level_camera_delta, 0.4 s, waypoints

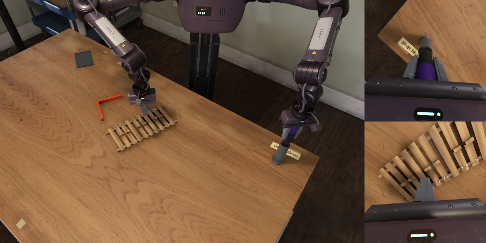R -160 875 833, 0 100 0, -100 0 -8, 0. L 413 797 641, 0 100 0, -99 0 -12, 31. Base. Camera 964, 1 75 66, 100 -1 0

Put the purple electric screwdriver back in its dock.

R500500500 L500508500500500500469 B500500500
